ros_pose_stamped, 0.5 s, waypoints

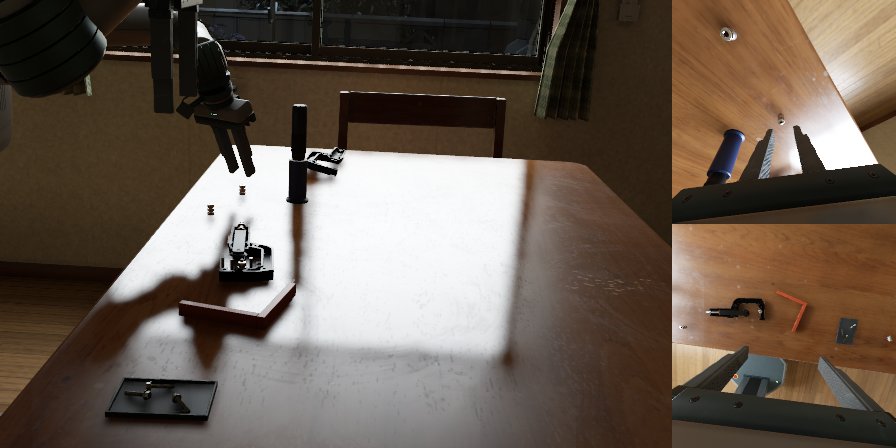R 489 -184 309, 0 0 -100, 0 -100 0, 128. L 485 401 59, 22 35 -91, -85 52 0, 36. Base. Camera 748 -1250 490, -3 95 -31, 100 5 4
right_pose: {position: {x: 0.4893, y: -0.1836, z: 0.3086}, orientation: {x: 1.000, y: 0.000, z: -0.001, w: 0.001}}
right_gripper: {position: 0.1280}
left_pose: {position: {x: 0.4852, y: 0.4007, z: 0.0589}, orientation: {x: -0.480, y: 0.852, z: 0.101, w: 0.185}}
left_gripper: {position: 0.0357}
base: {forward: 0.0000, left: 0.0000, turn_left: 0.000}

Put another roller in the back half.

right_pose: {position: {x: 0.4888, y: -0.1838, z: 0.3079}, orientation: {x: 1.000, y: 0.000, z: -0.001, w: 0.001}}
left_pose: {position: {x: 0.4852, y: 0.4007, z: 0.0509}, orientation: {x: -0.479, y: 0.852, z: 0.102, w: 0.184}}
left_gripper: {position: 0.0362}
